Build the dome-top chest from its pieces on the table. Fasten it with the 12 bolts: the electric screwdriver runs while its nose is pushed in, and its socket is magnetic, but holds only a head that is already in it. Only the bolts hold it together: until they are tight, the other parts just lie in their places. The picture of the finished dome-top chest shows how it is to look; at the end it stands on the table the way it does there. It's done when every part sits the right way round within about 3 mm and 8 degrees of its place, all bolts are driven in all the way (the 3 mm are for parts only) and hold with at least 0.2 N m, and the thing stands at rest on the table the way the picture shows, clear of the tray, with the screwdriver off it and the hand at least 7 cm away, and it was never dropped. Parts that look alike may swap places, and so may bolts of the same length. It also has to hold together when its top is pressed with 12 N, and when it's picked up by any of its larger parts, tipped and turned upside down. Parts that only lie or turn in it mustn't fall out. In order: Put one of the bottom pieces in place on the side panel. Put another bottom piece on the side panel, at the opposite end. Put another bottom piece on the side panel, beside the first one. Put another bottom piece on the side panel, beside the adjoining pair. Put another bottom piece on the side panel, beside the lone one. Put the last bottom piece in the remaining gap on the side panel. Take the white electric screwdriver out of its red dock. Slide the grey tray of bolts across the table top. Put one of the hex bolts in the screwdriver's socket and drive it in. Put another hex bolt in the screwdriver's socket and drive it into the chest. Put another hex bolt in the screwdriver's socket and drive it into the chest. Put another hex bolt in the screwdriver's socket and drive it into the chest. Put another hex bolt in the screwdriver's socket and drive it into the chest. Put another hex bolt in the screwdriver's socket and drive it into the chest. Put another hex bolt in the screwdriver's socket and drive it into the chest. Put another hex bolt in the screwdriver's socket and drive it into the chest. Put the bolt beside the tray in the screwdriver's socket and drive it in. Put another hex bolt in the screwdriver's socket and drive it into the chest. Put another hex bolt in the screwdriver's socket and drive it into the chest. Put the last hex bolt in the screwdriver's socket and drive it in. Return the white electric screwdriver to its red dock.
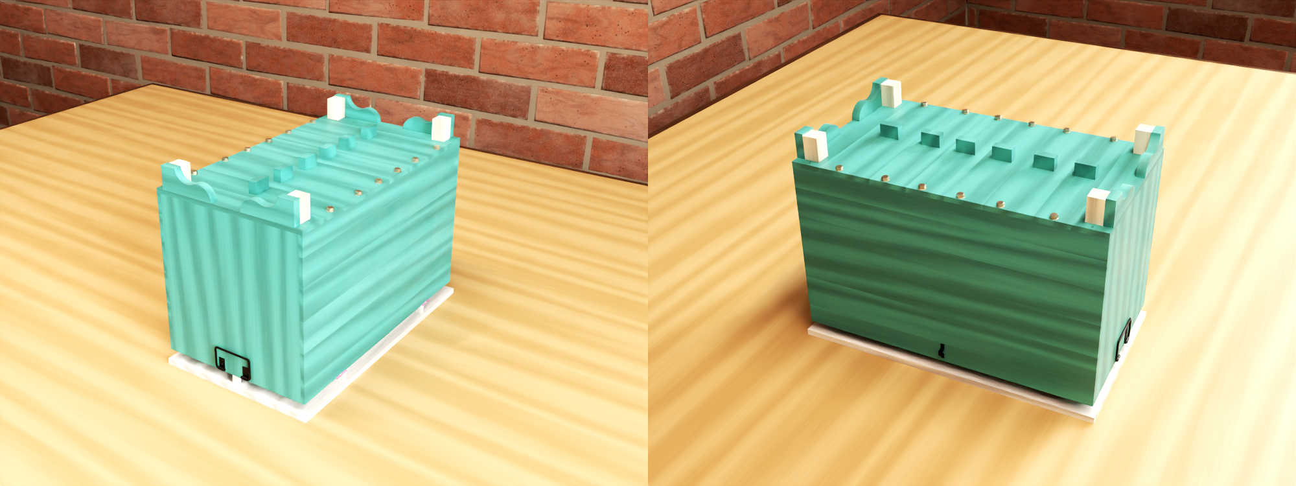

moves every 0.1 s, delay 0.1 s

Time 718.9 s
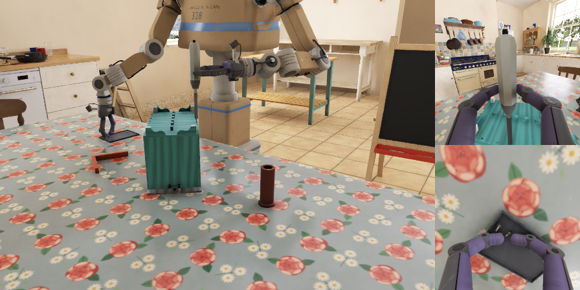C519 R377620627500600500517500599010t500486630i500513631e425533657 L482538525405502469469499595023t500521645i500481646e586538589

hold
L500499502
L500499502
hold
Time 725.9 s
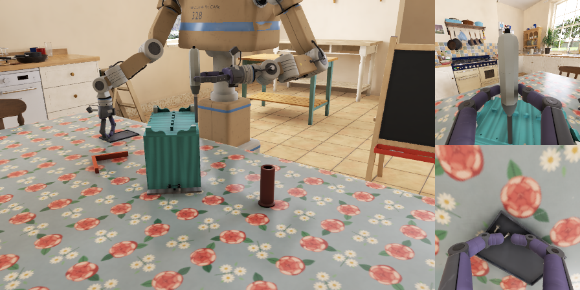C519 R377622627500600500517500599010t500486630i500513630e424532657 L482543525405501468468499595023t500522646i500482645e585539590

R500502501 L501504502i500537480
Rt500500501 Lt500473487
R501500501t500499501 Li500538479
Rt500501500i500498500
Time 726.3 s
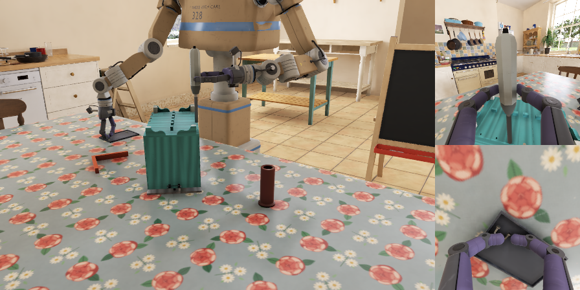C519 R377622627500600500517500599009t500487629i500513630e424532657 L482543525405501469469499595023t500521645i500481646e585539590

Rt500503499i500494498
Rt500504498i500493497
Ri500493497
Rt500503499i500495498
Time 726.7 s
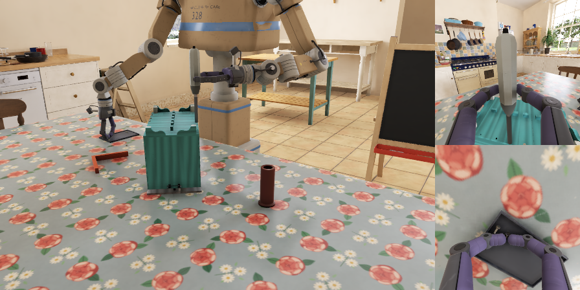C519 R377623627500600500517500599000t500490627i500507627e424532657 L482543525405501469469499595023t500521645i500481646e585539590

R500498501t500503500
Ri500497499
Rt500503500i500496499
Rt500503499i500495498e495492491
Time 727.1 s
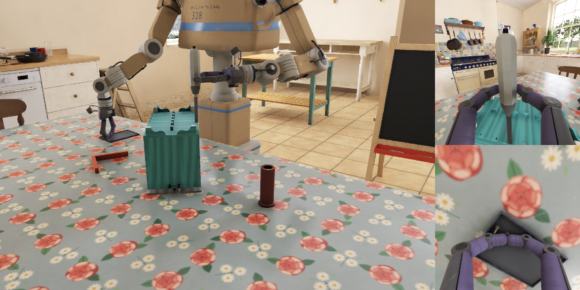C519 R377622627500600500517500599000t500492628i500506628e424532657 L482543525405501469469499595023t500521645i500481646e585539590

hold
Ri500494497
R501500501t500504498
hold
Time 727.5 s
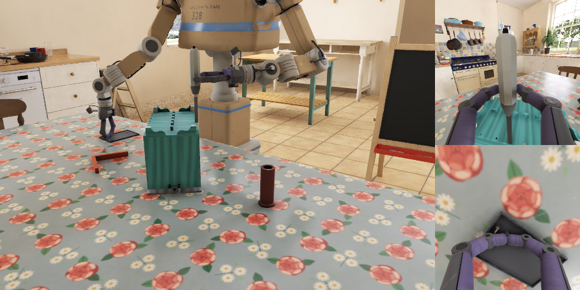C519 R377622627500600500517500599000t500492628i500506629e423530655 L482543525405501469469499595023t500521645i500481646e585539590

Rt500504499
hold
hold
hold
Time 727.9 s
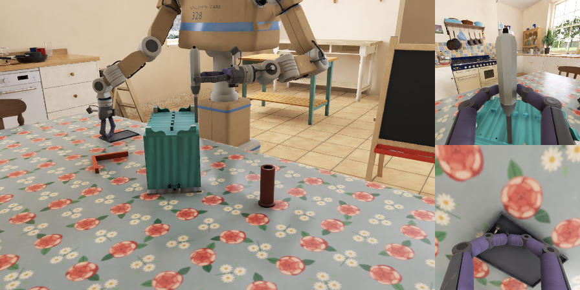C519 R377622627500600500517500599000t500492629i500506629e423530655 L482543525405501469469499595023t500521645i500481646e585539590

hold
Ri500493496e497497497
hold
R501498502
R501495501
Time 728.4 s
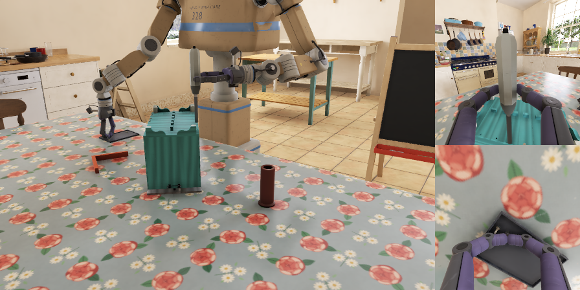C519 R377622627500600500517500599000t500492629i500506629e422530654 L482543525405501469469499595023t500521645i500481646e585539590

R501492501
R501489501
R501492501
hold
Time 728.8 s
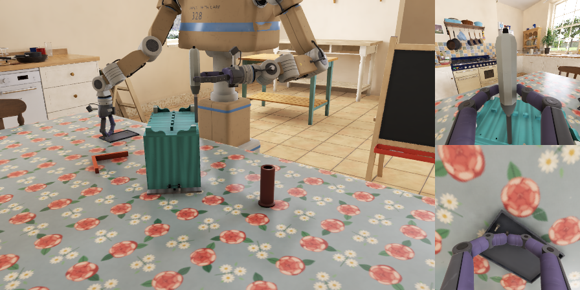C519 R377619627499600500517500599000t500492629i500506629e424530654 L482543525405501469469499595023t500521645i500481646e585539590

R500498501
hold
hold
hold
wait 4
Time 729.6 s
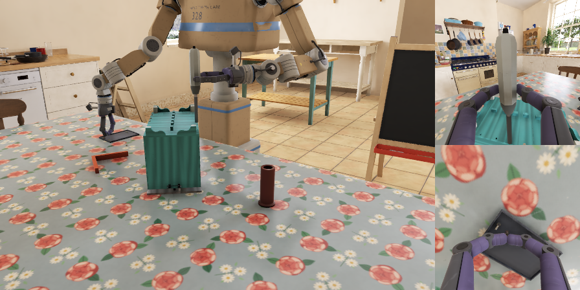C519 R377619627500600500517500599000t500492629i500506629e424530654 L482543525405501469469499595023t500521645i500481646e586539590

hold
hold
Rt500504497
hold
Ri500494497
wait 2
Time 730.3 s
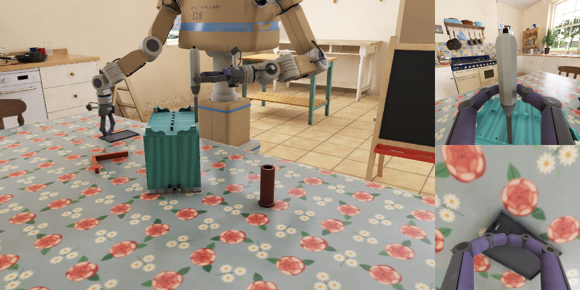C519 R377619627500600500517500599000t500492629i500506629e424530654 L482543525405501469469499595023t500521645i500481646e586539590

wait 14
Li500538480
hold
hold
hold
hold
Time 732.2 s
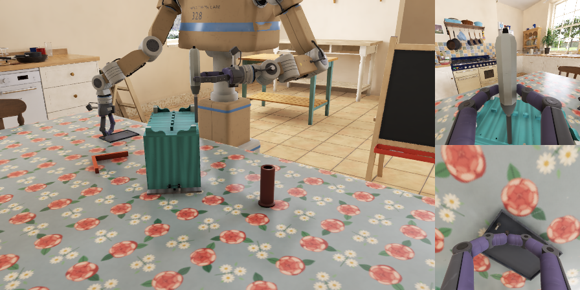C519 R377619627500600500517500599000t500492629i500506629e424530654 L482543525405501469469499595023t500521645i500481646e586539590

hold
Li500538479
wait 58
R501492501499498500500 L500499502500496499500
R502481501498494501500 L500490503500491499500
R505469499496488502500 L501481504500490499500
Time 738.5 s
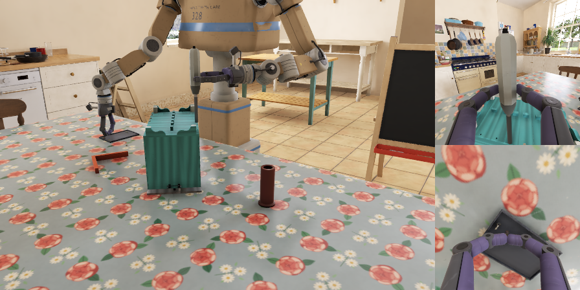C519 R377618627500600500516500599000t500492629i500506629e425530654 L482542525406501467467499594023t500521645i500481646e585540591

R507459497493482503500e515514514 L501474503
R511452492491476505500e507520529 L499469503502499501500
R515452487490472506500i500494496e495522542 L495466503505502502500
R521456483489470507500e489519547 L490465504509503503500
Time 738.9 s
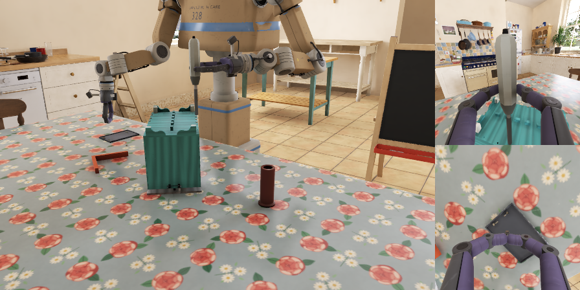C519 R381600624494599489487511599000t500492629i500506629e430539665 L482532526409502459459497591023t500520645i500481646e585540592

R525459483490469507500t500503498e493515542 L484465504511504503500
R527460482490469508500e502511532 L479468504512504504500
R527459481490469510500 L476470505513503504500
R526461479490471512500 L475474507513501504500
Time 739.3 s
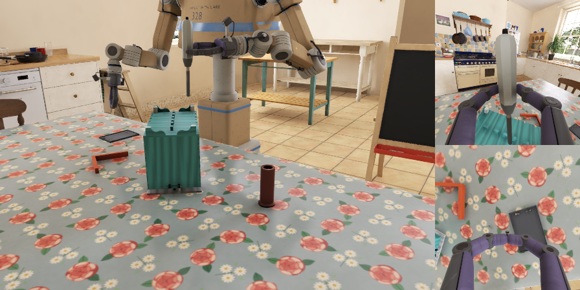C519 R389586617491596474450518585000t500492629i500506629e428543678 L476520527407504464464483592023t500520645i500481646e582539584

R526460477490471514500 L474474508513500504500
R526462477491472514500 L472478509514499504500
R526461475491472516500 L469480511514498504500
R526463473491473517500 L468483513514497504500
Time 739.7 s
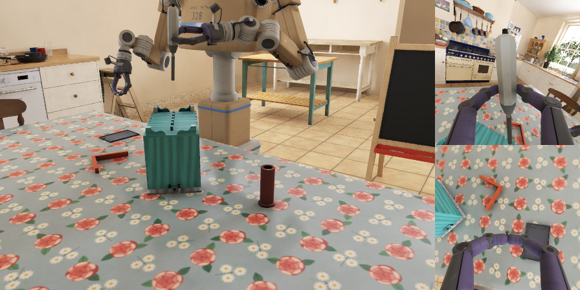C519 R401569606487589456415513552000t500492629i500506629e428544682 L463510529406505465466461586023t500520645i500481646e567539575

R527464472491473518500 L467484515514497504500
R527465471492475519500 L468487517514498504500
R527464470492477519500 L468491518514498504500
R525465469493479518500 L469496519514497504500
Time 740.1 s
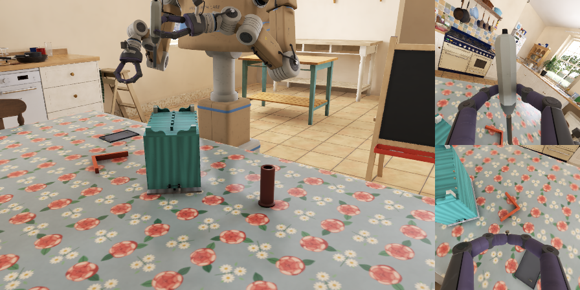C519 R411554594484579441402492517000t500492629i500506629e426543678 L450505535407507463466443575023t500520645i500481646e550541576

R522466470494482517500 L470500521514497505500
R518471474495486514500 L473505523513497504500
R513477479496490510500 L476510525511498504500
R508485488498494505500 L484512522508498503500
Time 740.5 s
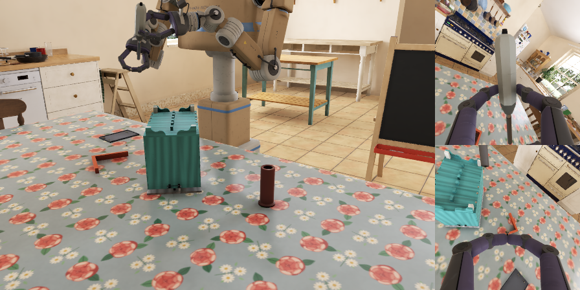C519 R419542582482571432404471496000t500492629i500506629e423539670 L437507543408509461467428561023t500520645i500480646e537544589

L492512518
R502497500 L497507512
R501499501499500499500
Rt500503499 L500499502
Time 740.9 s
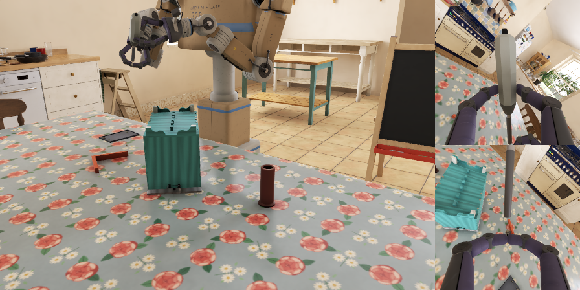C519 R420540580482570431405468493000t500492629i500506629e423539668 L434511548409509460468424556023t500520645i500480646e536545597

hold
hold
Ri500493495
hold
hold
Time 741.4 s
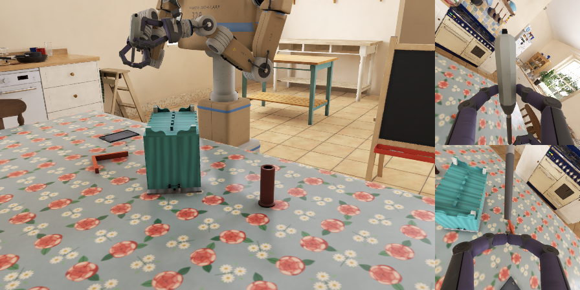C519 R420540579483569430405469493000t500492629i500506629e425539669 L434511549409509460468424556023t500520645i500480646e536545597

hold
hold
Lt500474488
hold
hold
hold
Rt500502499
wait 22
Ri500493494
hold
R501498501500501501500 L501498502
R502497501499503504500 L500500504
R502497501498505506500 L499502506
R501498501497506507500 L498503508
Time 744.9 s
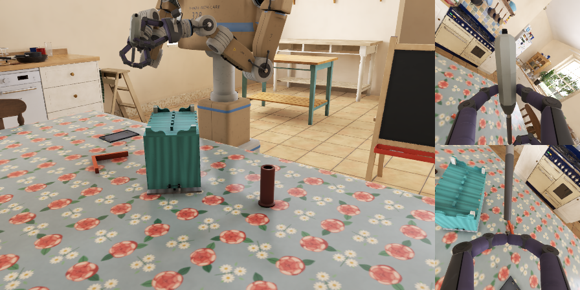C519 R420540579478568430406466496000t500492629i500506629e416536669 L433512549409509460468424556023t500520645i500480646e536545598

R501499501497506507500 L499503508
R501498502 L499502506
R502498502500501501500 L500501505
hold
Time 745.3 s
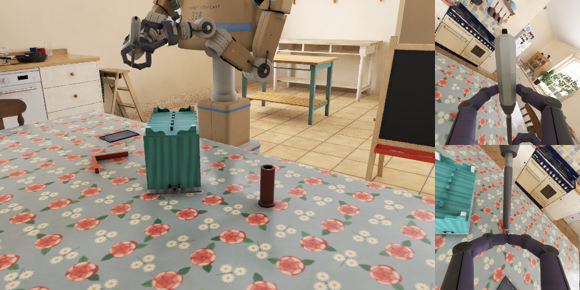C519 R420540579468564430409459503000t500492629i500506629e405528668 L432514552409509460468424556023t500520645i500480646e536546601

R503498501
hold
hold
hold
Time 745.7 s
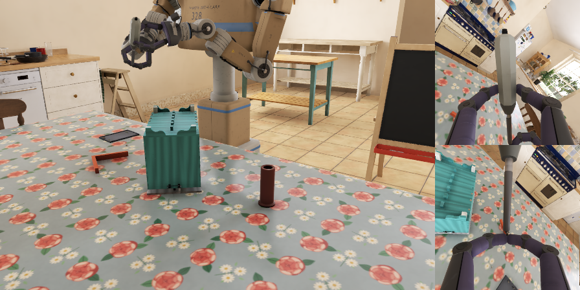C519 R420540579469564430409459503000t500492629i500506629e405528667 L432514552409509460468424556023t500520645i500480646e536546601

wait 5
Rt500502500
hold
Li500539478
hold
Ri500492494
hold
L500497501
L500496500
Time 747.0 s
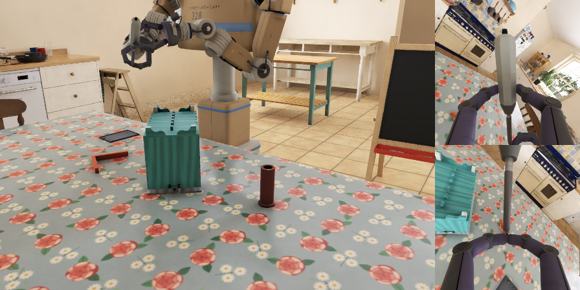C519 R420540579469564430409459503000t500492629i500506629e405528667 L432514552409509460467424556023t500520645i500480646e536546601

hold
hold
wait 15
L501498502
L501499503
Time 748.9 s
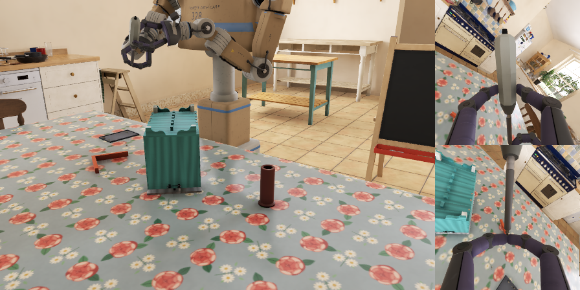C519 R420540579469564430409459503000t500492629i500506629e405528667 L432513552409509460468424556023t500520645i500480646e536546601

L500500503
Ri500492493 L500500503
L500500503
L500500504
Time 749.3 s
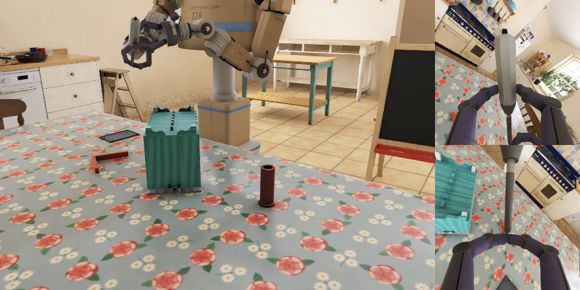C519 R420540579469564430409459503000t500492629i500506629e405528667 L432514553409509460467424556023t500520645i500480646e536546602

Rt500504497i500495498 L500500504
R501499501 L500500504
L501500503
Rt500504498i500495498 L501500503t500475489
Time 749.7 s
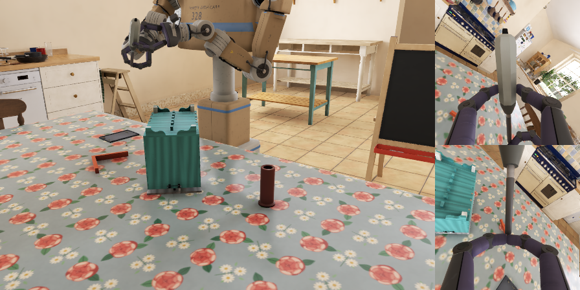C519 R420540579469564430409459503000t500493628i500504628e405528668 L432515554409509460467424556023t500520645i500480646e536546603

hold
R502498501 L501498501
hold
Ri500494497
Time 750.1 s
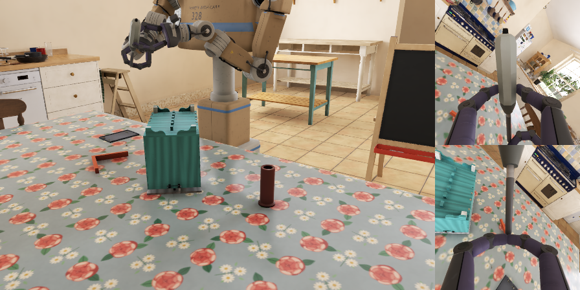C519 R420540580469564430409459503000t500494629i500504629e405528668 L432515554409509460467424556023t500520645i500480646e536546603

L501498501
hold
Rt500504498
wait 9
L501497500
L502496499
L503494497
R501499501 L505492495
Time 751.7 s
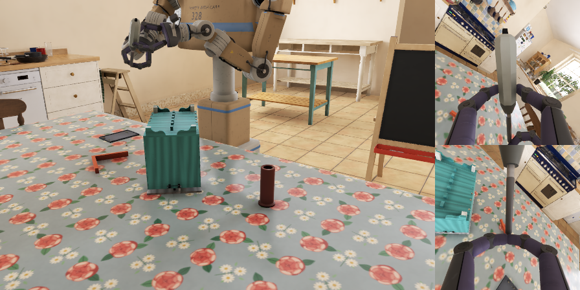C519 R420540580469564430409459503000t500494629i500504629e405528668 L432515553409509460467424556023t500520645i500480646e536546602

L504493496
hold
hold
Rt500504498 L502498501
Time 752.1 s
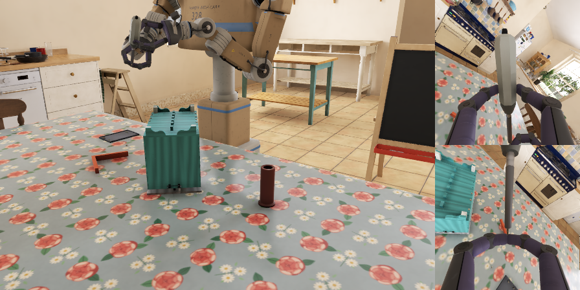C519 R420540579469564430409459503000t500494629i500504629e405528668 L433513552409509460467424556023t500520645i500480646e536546601

hold
hold
hold
hold
hold
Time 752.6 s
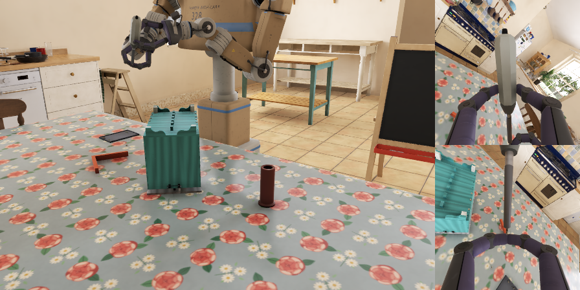C519 R420540580469564430409459503000t500494629i500504629e405528668 L433513552409509460467424556023t500520645i500480646e536546601

hold
hold
hold
hold
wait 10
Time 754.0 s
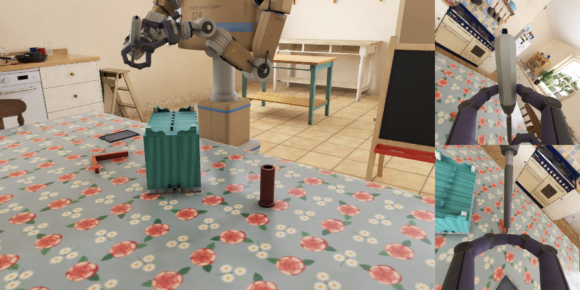C519 R420540579469564430409459503000t500494629i500504629e405528668 L433513552409509460468424556023t500520645i500480646e536546601

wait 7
L501497500
L502495498
L503493497
L503493497
L502495498
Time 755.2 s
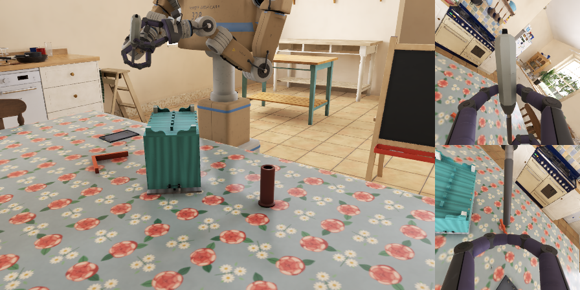C519 R420540579469564430409459503000t500494629i500504629e405528668 L433512551409509460468424556023t500520645i500480646e536545599

L502496499
Li500539477
hold
hold
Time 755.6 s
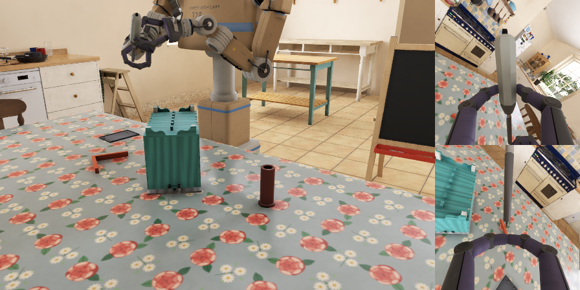C519 R420540579469564430409459503000t500494629i500504629e405528668 L434511550409509460467424556023t500520645i500480646e536545598

hold
hold
hold
hold
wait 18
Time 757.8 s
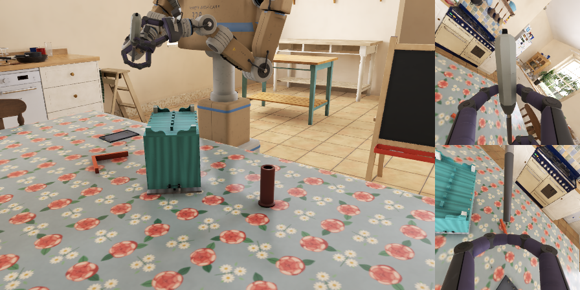C519 R420540579469564430409459503000t500494629i500504629e405528668 L434511550409509460468424556023t500520645i500480646e536545598

hold
hold
hold
hold
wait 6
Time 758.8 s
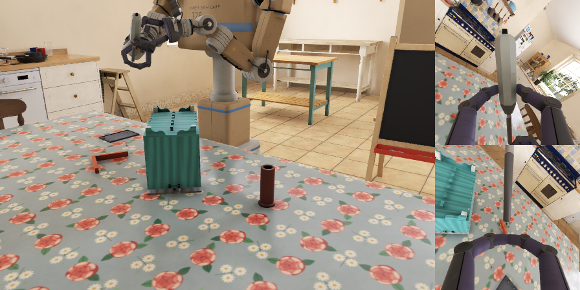C519 R420540579469564430409459503000t500494629i500504629e405528668 L434511550409509460468424556023t500520645i500480646e536545598

hold
hold
hold
hold
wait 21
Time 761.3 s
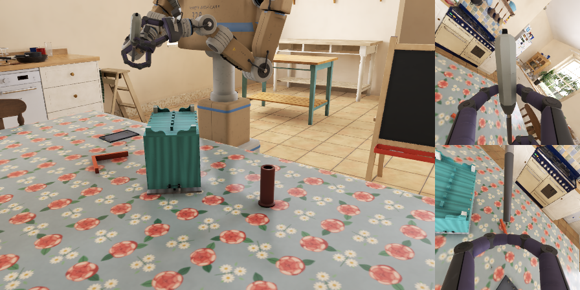C519 R420540579469564430409459503000t500494629i500504629e405528668 L434511550409509460468424556023t500520645i500480646e536545598

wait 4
R502499501 L501499501
R502504501e505510502 L501503501e499505498
R502511501e507521504 L501511501e499512498
R501517502e508528505 L501517501i500540477e499519498
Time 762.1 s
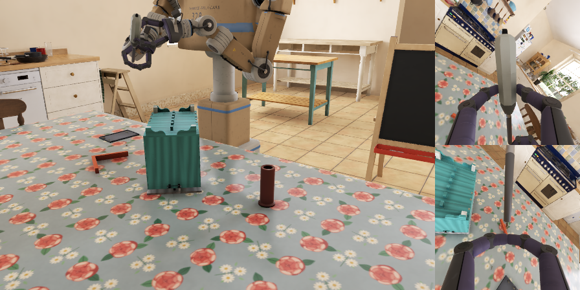C519 R420542579469564430409459503000t500494629i500504629e406531669 L434513550409509460468424556023t500520645i500480646e536547598

R501516501e507526504 L501515501e498518498
R501510501 L501509501
hold
L501498501
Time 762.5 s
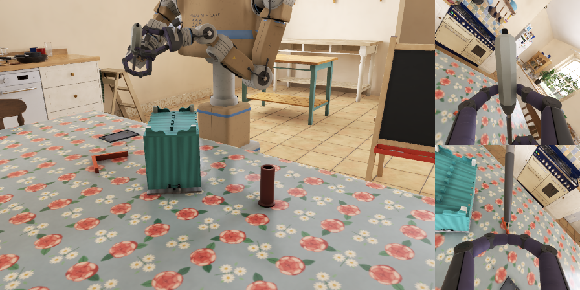C519 R420547579469564430409459503000t500494629i500504629e407538670 L434518550409509460468424556023t500520645i500481646e536552598

hold
hold
hold
hold
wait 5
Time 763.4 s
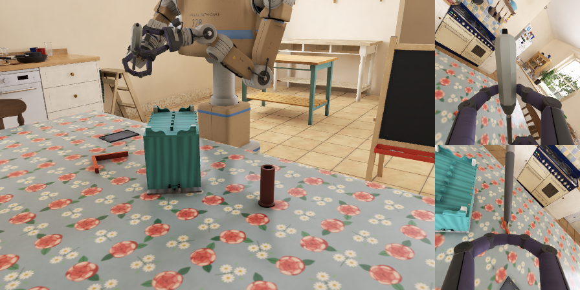C519 R420547580469564430409459503000t500494629i500504629e407538670 L434518550409509460468424556023t500520645i500481646e536552598

hold
hold
hold
hold
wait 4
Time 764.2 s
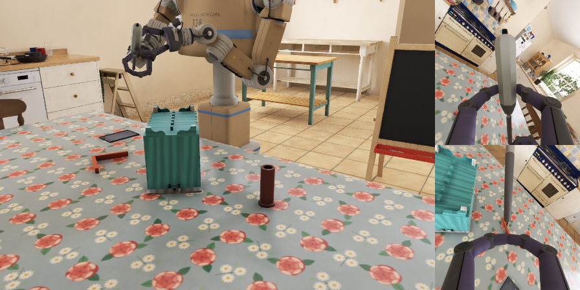C519 R420547580469564430409459503000t500494629i500504629e407538670 L434518550409509460468424556023t500520645i500481646e536552598

hold
hold
hold
hold
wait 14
